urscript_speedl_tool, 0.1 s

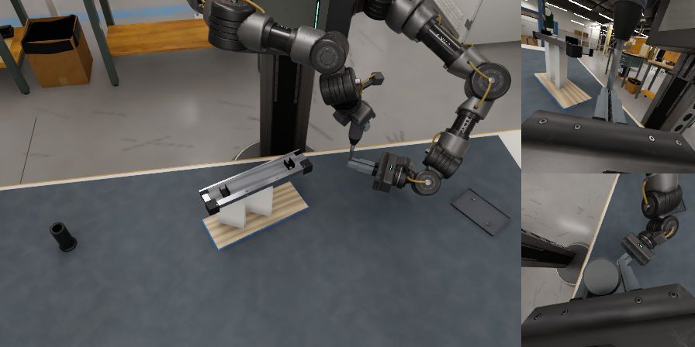R 262 802 807, 42 85 33, 63 -1 -78, 37. L 272 966 803, -93 1 36, 36 0 93, 3. Base. Camera 1099, 0 78 62, 100 -1 0

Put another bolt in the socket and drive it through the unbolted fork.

speedl(in_tool([0.000, 0.000, 0.000, 0.00, 0.00, 0.00]), a=5) # right
rq_move(192) # right
speedl(in_tool([0.000, 0.000, 0.000, 0.00, 0.00, 0.00]), a=5) # left
rq_move(243) # left
set_base([0.000, 0.000, 0.00])
